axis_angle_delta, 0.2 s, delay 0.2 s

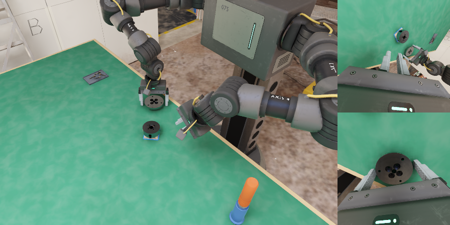R 394 -182 18, 0 0 -100, 77 -64 0, 104. L 487 115 178, 0 -57 -82, 0 -82 57, 18. Base. Camera 885 548 827, -44 -56 -71, -78 62 0

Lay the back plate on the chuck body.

right position: 0.0 0.0 0.0; rotation: 0.23 -0.88 0.42 0.1; gripper: 7.0
left position: 0.0 0.0 0.0; rotation: -0.04 -0.35 -0.94 0.1
base: 0.0 0.0 0.0
